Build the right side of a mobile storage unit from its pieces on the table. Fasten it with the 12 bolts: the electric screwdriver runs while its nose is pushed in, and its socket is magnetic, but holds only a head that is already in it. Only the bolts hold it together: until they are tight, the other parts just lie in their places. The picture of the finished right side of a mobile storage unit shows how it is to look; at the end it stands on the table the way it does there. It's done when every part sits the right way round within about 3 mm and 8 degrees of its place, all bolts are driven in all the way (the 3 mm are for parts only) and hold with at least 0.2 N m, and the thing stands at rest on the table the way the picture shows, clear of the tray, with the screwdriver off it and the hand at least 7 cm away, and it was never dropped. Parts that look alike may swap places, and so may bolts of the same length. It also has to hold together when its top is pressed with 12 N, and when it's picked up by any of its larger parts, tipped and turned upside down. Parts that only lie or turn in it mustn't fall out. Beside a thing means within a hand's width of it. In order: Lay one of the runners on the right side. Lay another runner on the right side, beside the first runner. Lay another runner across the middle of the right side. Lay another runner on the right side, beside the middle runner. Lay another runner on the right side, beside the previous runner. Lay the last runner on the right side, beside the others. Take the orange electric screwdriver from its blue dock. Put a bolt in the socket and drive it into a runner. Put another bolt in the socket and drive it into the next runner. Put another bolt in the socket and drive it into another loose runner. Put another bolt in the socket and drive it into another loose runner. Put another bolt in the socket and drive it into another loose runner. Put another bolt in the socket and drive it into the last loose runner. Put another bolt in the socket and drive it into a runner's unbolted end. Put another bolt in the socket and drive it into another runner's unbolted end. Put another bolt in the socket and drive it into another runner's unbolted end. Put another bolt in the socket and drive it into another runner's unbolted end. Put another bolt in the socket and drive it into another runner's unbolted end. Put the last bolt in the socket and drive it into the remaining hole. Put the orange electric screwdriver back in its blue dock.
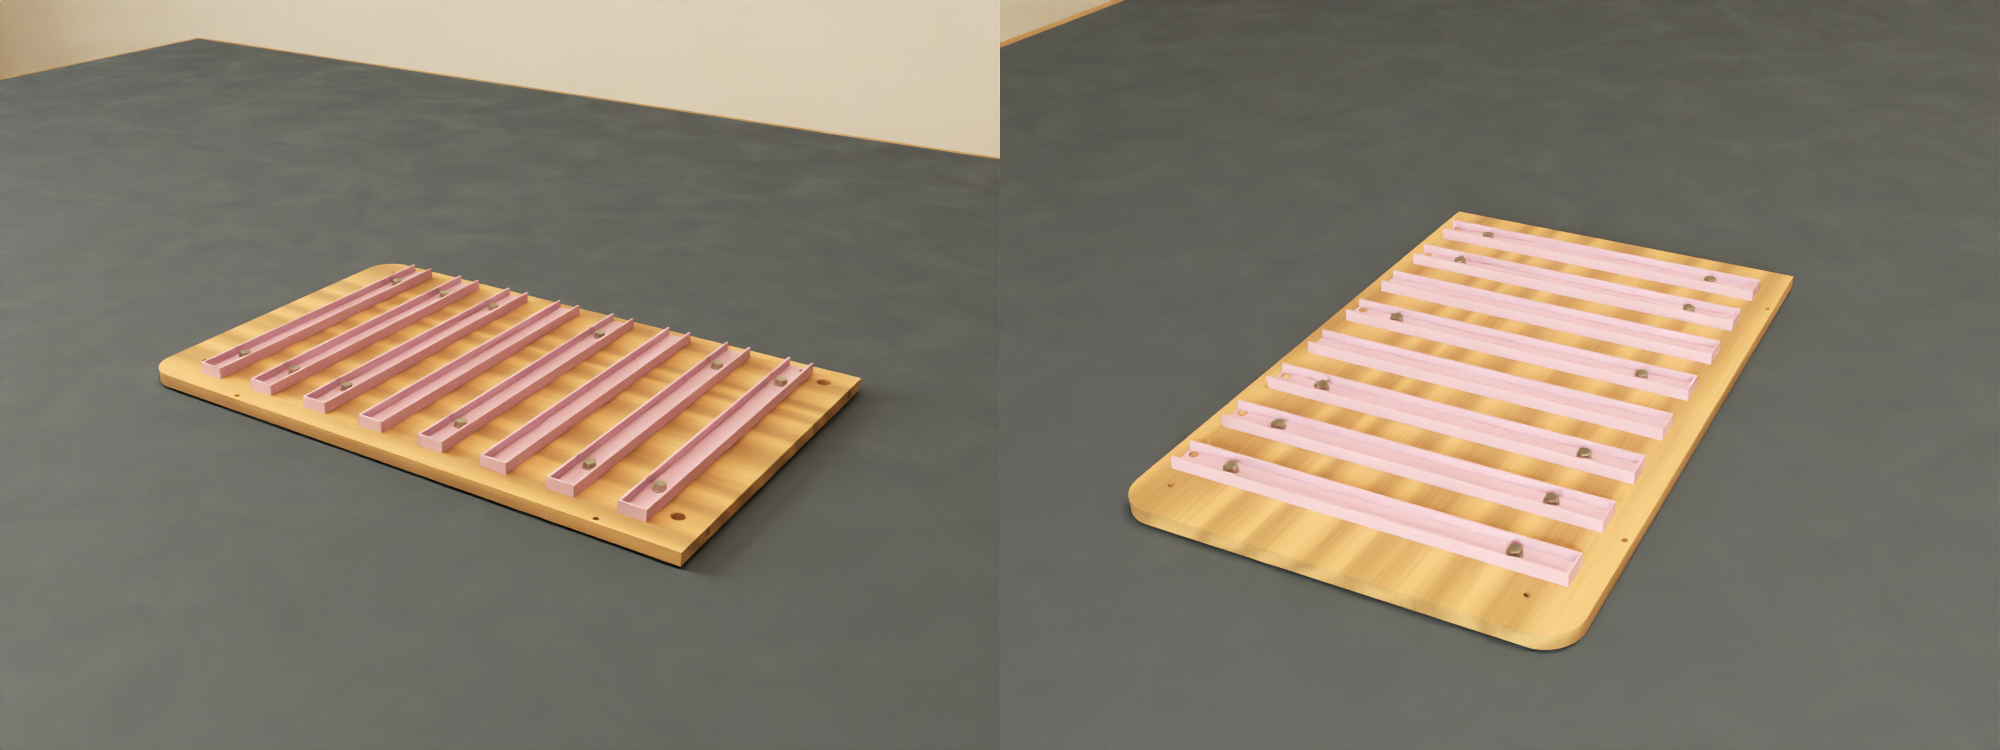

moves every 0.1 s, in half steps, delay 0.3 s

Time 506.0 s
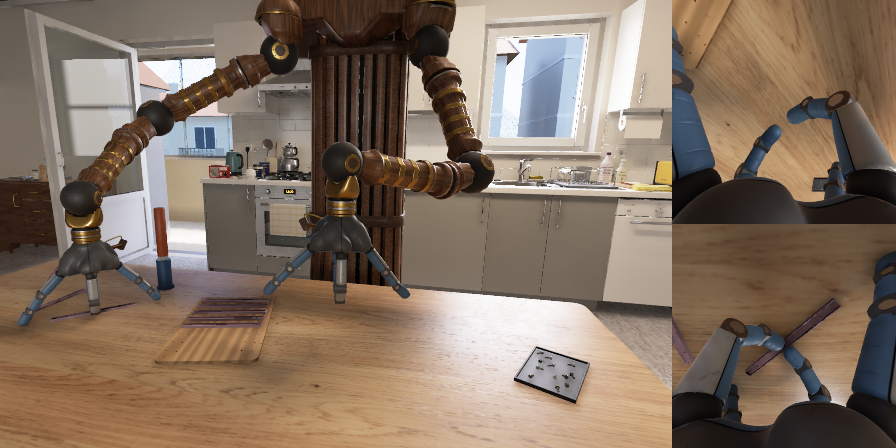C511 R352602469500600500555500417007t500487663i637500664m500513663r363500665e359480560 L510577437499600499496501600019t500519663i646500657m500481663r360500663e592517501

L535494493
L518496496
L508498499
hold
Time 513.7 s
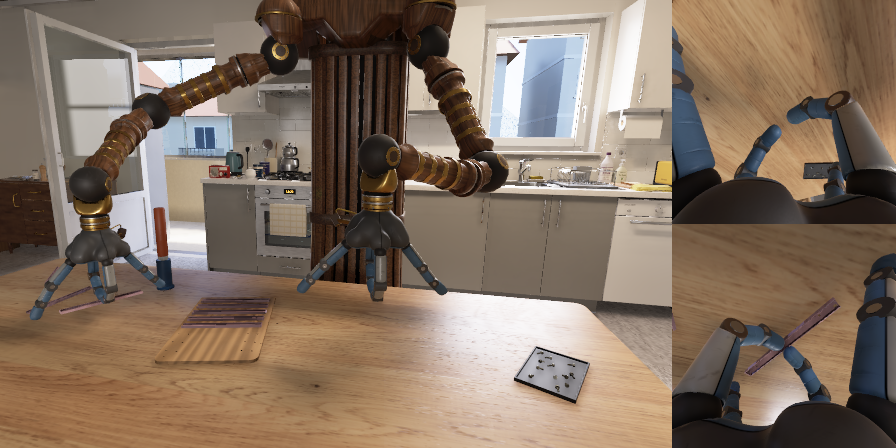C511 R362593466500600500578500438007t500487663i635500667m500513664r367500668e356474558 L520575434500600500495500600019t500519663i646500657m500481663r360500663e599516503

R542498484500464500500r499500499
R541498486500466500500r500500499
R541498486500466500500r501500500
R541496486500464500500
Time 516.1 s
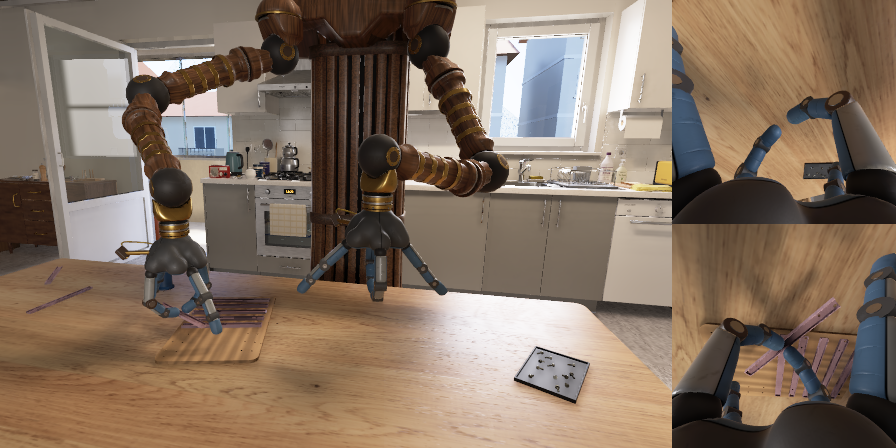C511 R417593447500600501555499584007t500487663i635500667m500513664r369500668e373467523 L520575434500600500495500600019t500519663i646500657m500481663r360500663e599516503

R541496486500464500500
R541498488500464500500
R541498488500466500500
R539496489500466500500
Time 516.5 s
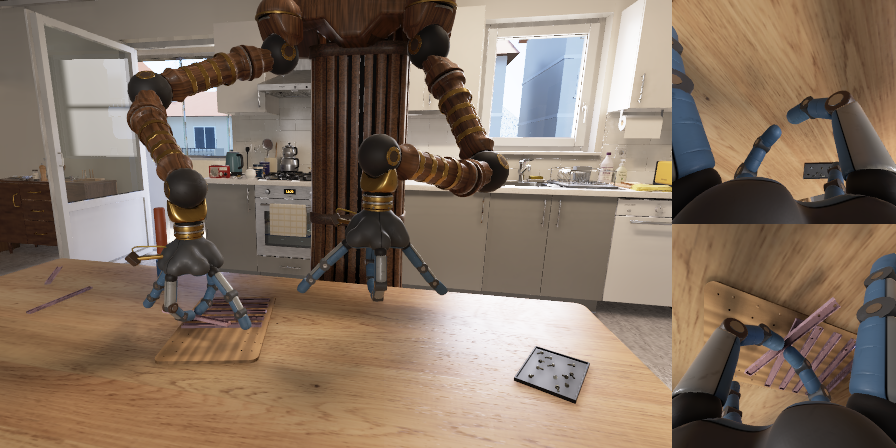C511 R426593444500600500529500596007t500487663i635500667m500513664r369500668e378466516 L521575434500600500495500600019t500519663i646500657m500481663r360500663e599516503

R535504491500472500500m501496497
R525516494498480500500
R514522499498490498500
R502520502
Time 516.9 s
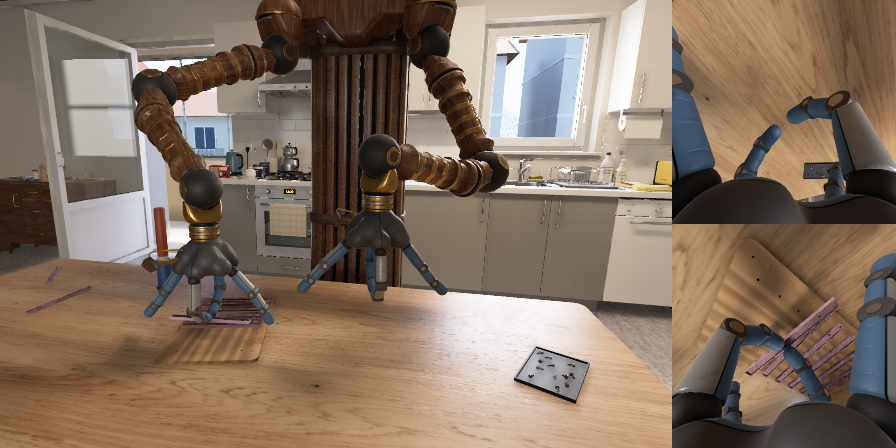C511 R435593440499600501501499600007t500487663i635500667m500513664r369500668e383466511 L521575434500600500495500600019t500519663i646500657m500481663r360500663e599516503

R500512502500500500500
hold
hold
hold
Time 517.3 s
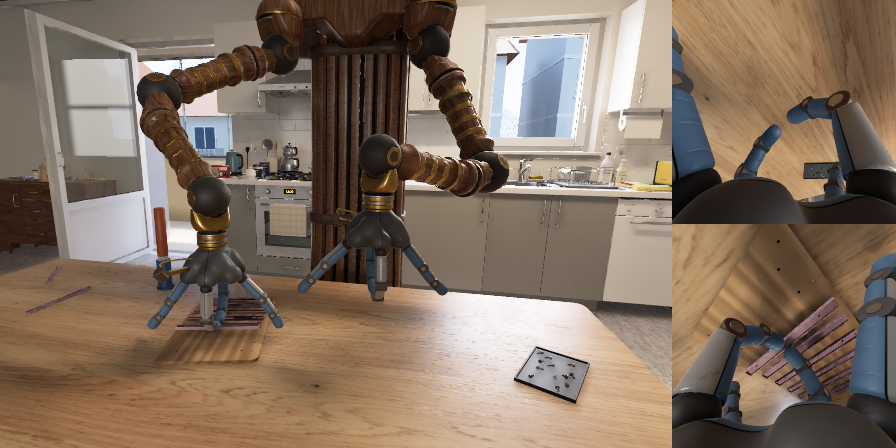C511 R437598440500600501496499600007t500487663i635500667m500513664r369500668e386469510 L521575434500600500495500600019t500519663i646500657m500481663r360500663e599516503

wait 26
Rt500502499
hold
hold
hold
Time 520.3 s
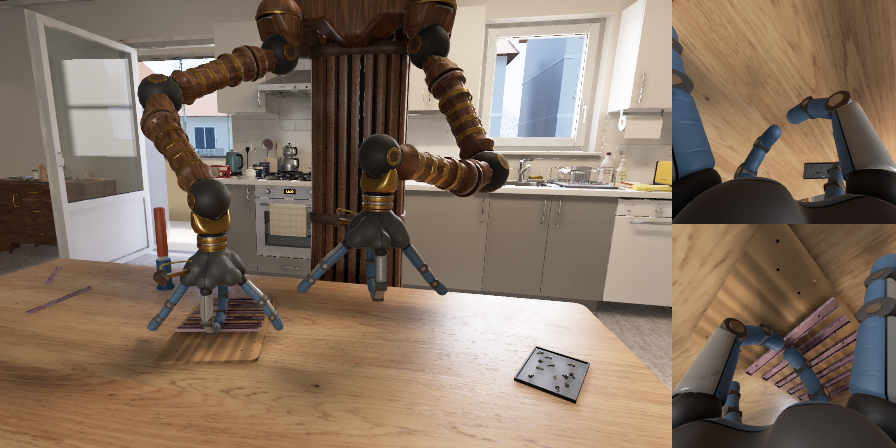C511 R437598440500600500496500600007t500487663i635500667m500513664r369500668e386469510 L521575434500600500495500600019t500519663i646500657m500481663r360500663e599516503

hold
hold
hold
hold
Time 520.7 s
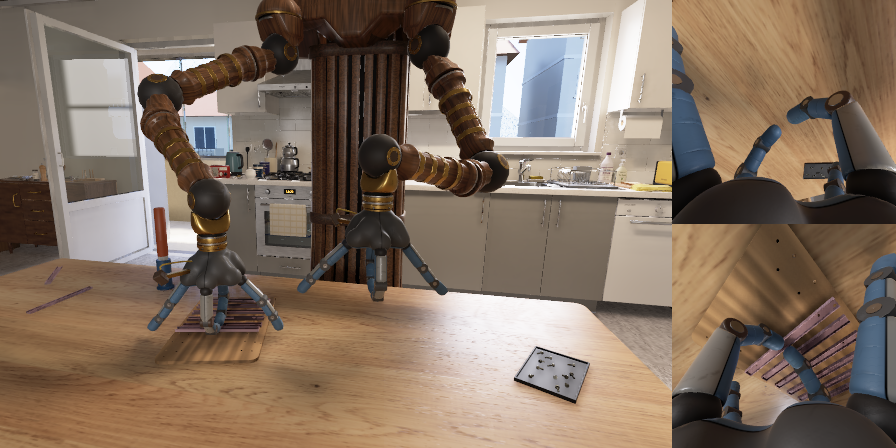C511 R437598440500600500496500600007t500486663i635500667m500513663r369500668e386469510 L521575434500600500495500600019t500519663i646500657m500481663r360500663e599516503

hold
hold
hold
hold
Rt500503498
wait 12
Rm501497498
hold
hold
hold
hold
hold
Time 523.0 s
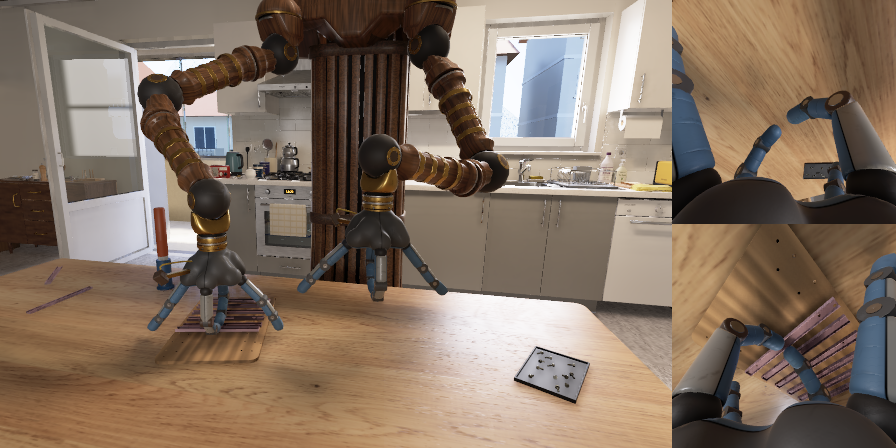C511 R437598440500600500496500600007t500487663i635500667m500513663r369500668e386469510 L521575434500600500495500600019t500519663i646500657m500481663r360500663e599516503

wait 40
Rt500503497
hold
hold
hold
Rt500502499
hold
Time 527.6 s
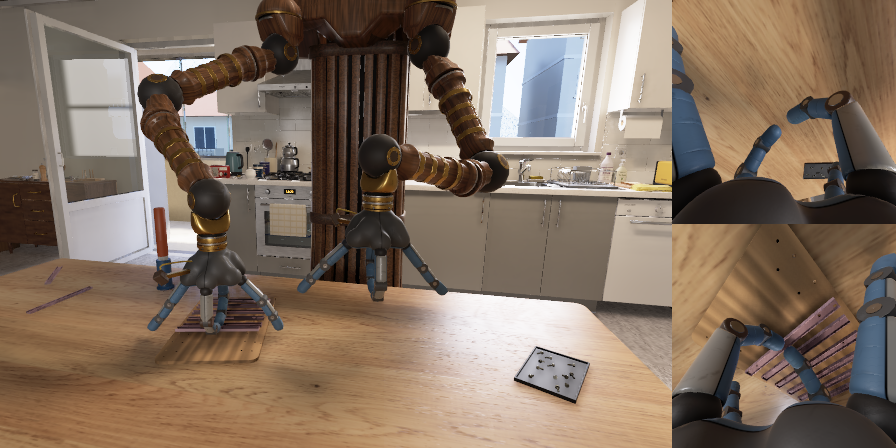C511 R437598440500600500496500600007t500487662i635500667m500513664r369500668e386469510 L521575434500600500495500600019t500519663i646500657m500481663r360500663e599516503

hold
hold
Rm500496497
hold
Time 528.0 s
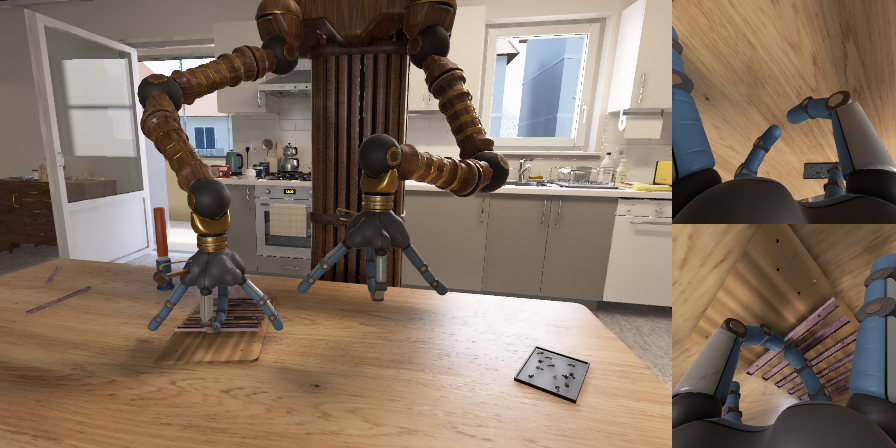C511 R437598440500600500496500600007t500487663i635500667m500514664r369500668e386469510 L521575434500600500495500600019t500519663i646500657m500481663r360500663e599516503

hold
hold
hold
hold
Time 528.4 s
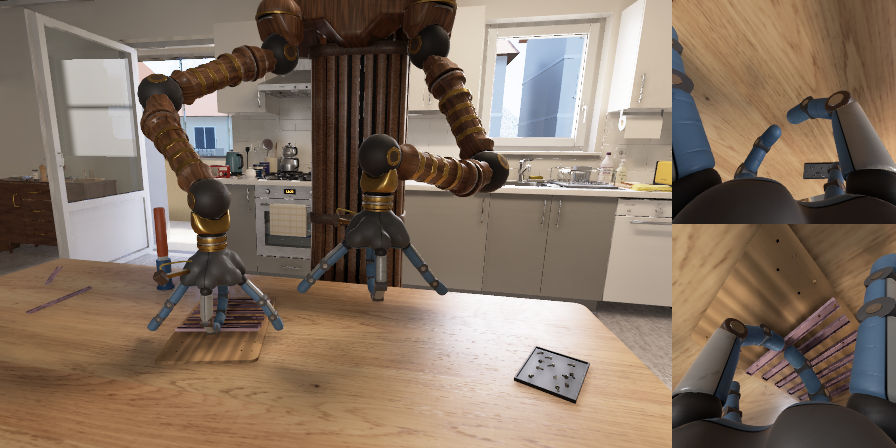C511 R437598440500600500496500600007t500487663i635500667m500513664r369500668e386469510 L521575434500600500495500600019t500519663i646500657m500481663r360500663e599516503

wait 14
Rm499496497
hold
hold
hold
hold
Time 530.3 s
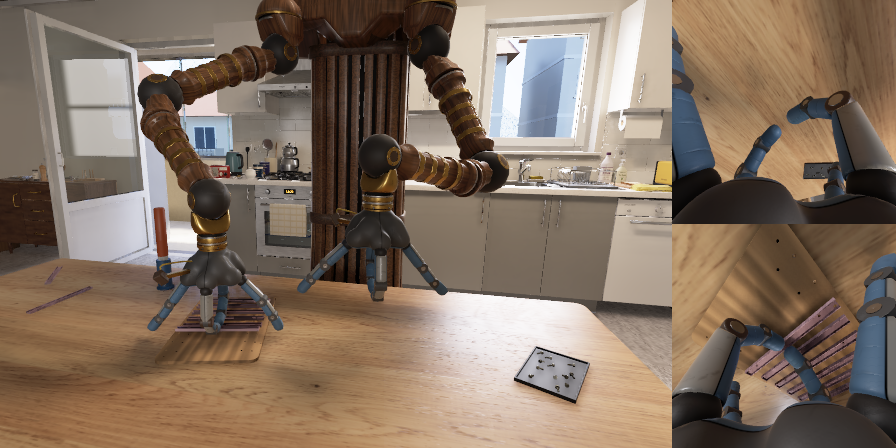C511 R437598440500600500496500600007t500487663i635500667m500513663r369500668e386469510 L521575434500600500495500600019t500519663i646500657m500481663r360500663e599516503

R500500502
R500504502500498500500
R502508502
R502506502
R500504502
